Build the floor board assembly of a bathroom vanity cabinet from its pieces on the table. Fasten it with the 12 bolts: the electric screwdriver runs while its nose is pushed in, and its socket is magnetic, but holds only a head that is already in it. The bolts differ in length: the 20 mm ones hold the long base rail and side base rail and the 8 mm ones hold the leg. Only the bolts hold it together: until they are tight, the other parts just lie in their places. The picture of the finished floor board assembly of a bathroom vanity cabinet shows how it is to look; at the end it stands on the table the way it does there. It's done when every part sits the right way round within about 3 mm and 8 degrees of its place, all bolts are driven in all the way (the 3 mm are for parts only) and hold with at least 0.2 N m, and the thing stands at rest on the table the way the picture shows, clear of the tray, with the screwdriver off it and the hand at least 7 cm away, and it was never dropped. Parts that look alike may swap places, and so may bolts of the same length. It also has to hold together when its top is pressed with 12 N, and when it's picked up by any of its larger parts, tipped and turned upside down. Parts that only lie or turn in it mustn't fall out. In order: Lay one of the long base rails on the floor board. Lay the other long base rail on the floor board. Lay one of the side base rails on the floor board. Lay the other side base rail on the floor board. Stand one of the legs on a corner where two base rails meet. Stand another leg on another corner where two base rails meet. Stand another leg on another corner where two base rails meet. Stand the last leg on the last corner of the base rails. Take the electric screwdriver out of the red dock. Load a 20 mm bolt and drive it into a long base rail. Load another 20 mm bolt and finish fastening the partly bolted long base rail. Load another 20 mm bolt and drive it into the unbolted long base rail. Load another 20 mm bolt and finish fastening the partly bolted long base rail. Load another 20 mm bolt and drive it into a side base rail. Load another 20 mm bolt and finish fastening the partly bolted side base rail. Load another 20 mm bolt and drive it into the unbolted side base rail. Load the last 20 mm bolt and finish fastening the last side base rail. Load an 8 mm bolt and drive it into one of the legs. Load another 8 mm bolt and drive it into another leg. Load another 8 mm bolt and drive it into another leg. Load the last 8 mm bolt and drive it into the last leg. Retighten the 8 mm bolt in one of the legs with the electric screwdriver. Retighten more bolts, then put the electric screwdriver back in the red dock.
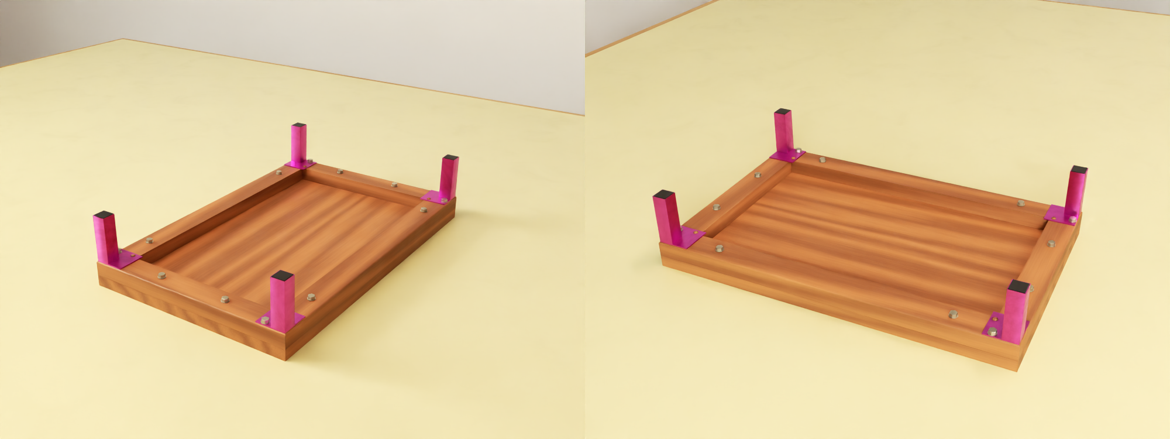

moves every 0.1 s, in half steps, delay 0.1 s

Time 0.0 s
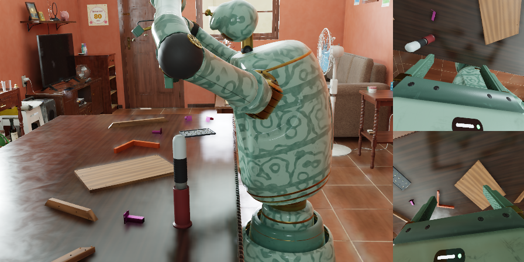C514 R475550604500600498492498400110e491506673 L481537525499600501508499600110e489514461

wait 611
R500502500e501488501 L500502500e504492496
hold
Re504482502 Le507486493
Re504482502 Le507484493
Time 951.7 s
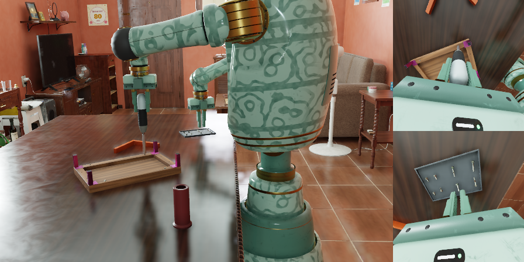C514 R500611693502600498596499528010e566525699 L447573606501600503600499493032e450511534

hold
L500508500
L500510500
hold
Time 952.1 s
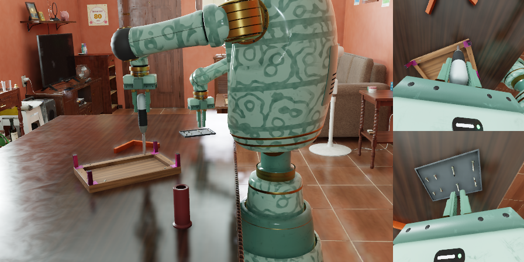C514 R500611692502600498596499528010e566525699 L447573606501600503600499493032e450511534

hold
hold
hold
hold
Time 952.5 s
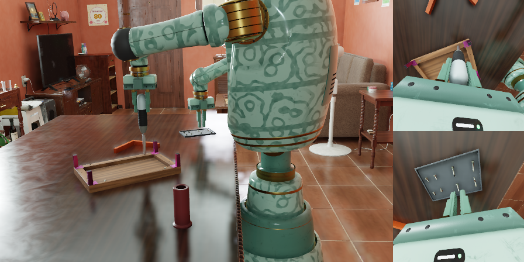C514 R500611693502600498596499528010e566525699 L447573606501600503600499493032e450511534

hold
L500510500
hold
hold
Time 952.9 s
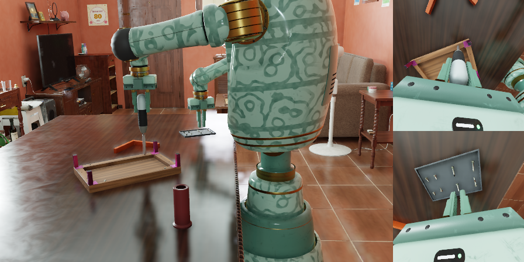C514 R500611692502600498596499528010e566525699 L447573606501600503600499493032e450511534

hold
hold
hold
L503510500
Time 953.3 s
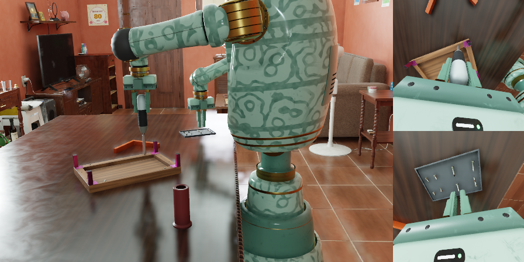C514 R500611693502600498596499528010e566525699 L447573606501600503600499493032e450511534

hold
hold
L500510500
hold
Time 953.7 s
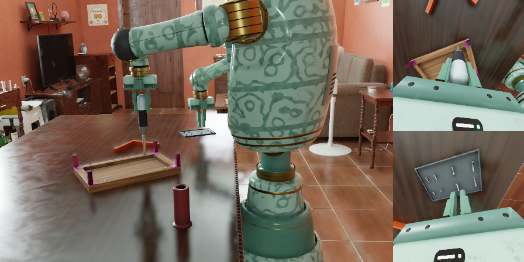C514 R500611692502600498596499528010e566525699 L447573606501600503600499493032e450511534

hold
hold
hold
hold
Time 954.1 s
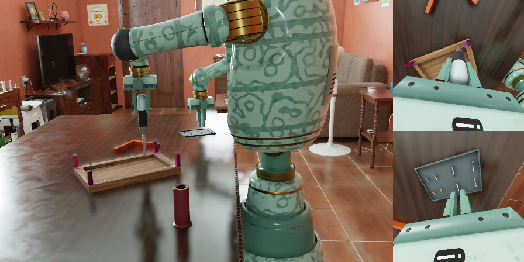C514 R500611692502600498596499528010e566525699 L447573606501600503600499493032e450511534

hold
L500510500
hold
hold
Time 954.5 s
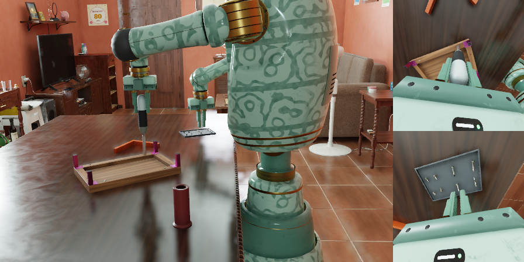C514 R500611692502600498596499528010e566525699 L447573606501600503600499493032e451511534

hold
hold
L503510500
hold
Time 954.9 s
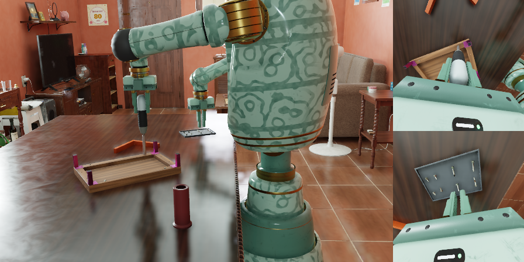C514 R500611693502600498596499528010e566525699 L447574606501600503600499493032e451512534

L500510500
L500510500
hold
hold
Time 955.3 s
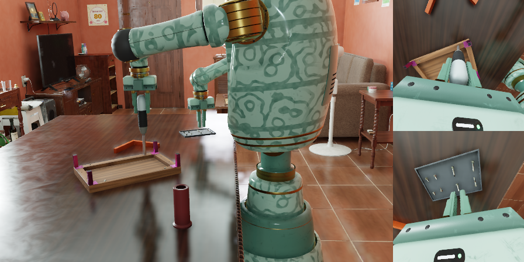C514 R500611692502600498596499528010e566525699 L447574606501600503600499493032e451512534

hold
hold
hold
hold
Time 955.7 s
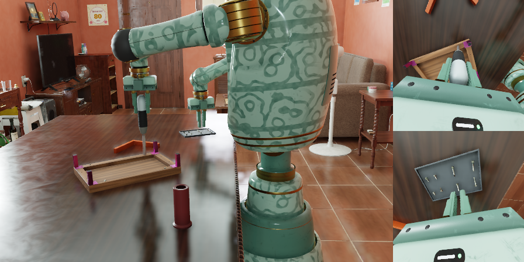C514 R500611692502600498596499528010e566525699 L447574606501600503600499493032e451512534

hold
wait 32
R500506500
R501514501
R501524501
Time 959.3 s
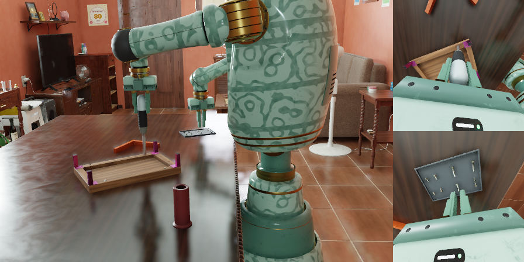C514 R500611693502600498596499528010e566525699 L447574606501600503600499493032e451512534

R501532499
R501530499 L500510500
R501520499
R500512500
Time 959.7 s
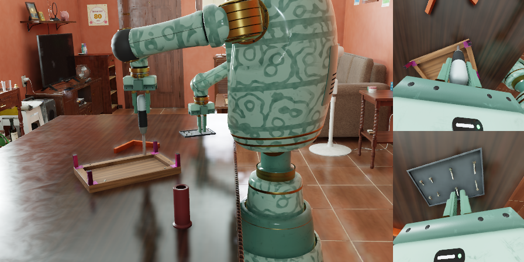C514 R501618693502600498596499528010e565528697 L447574606501600503600499493032e451512534

R499508499
R499504499
hold
R500502500500500500490
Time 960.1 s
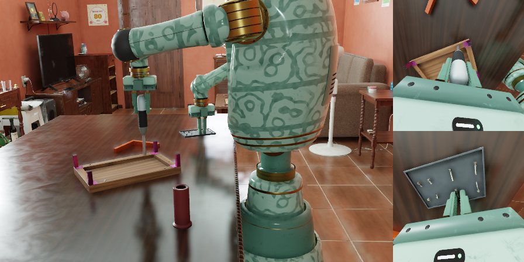C514 R500619693502600498596499528009e564529697 L447574606501600503600499493032e451512534

hold
hold
hold
hold
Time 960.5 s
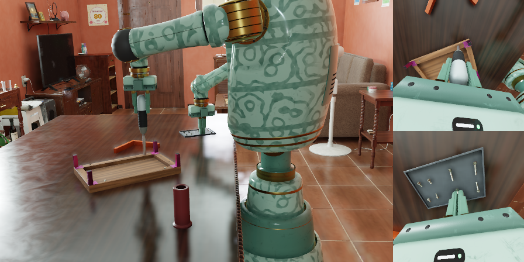C514 R501619693502600498596499528002e564529697 L447574606501600503600499493032e451512534

hold
hold
hold
hold
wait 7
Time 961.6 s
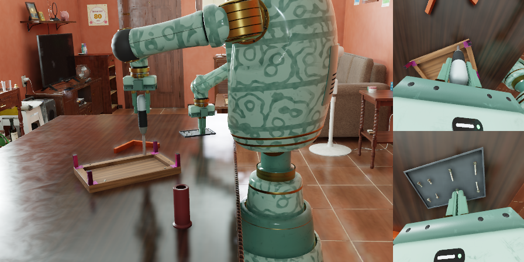C514 R501619693502600498596499528002e564529697 L447574606501600503600499493032e451512534

hold
hold
hold
hold
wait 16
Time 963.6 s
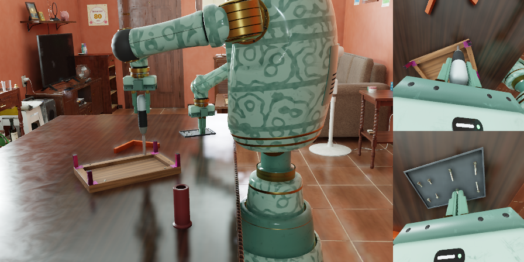C514 R501619693502600498596499528002e564529697 L447574606501600503600499493032e451512534

hold
hold
hold
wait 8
R499492499
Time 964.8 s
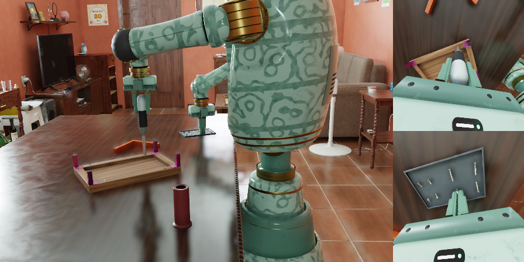C514 R501619693502600498596499528002e564529697 L447574606501600503600499493032e451512534

R499482499
R493468490501494504500
R488460475504486507500
R480466451506476516500
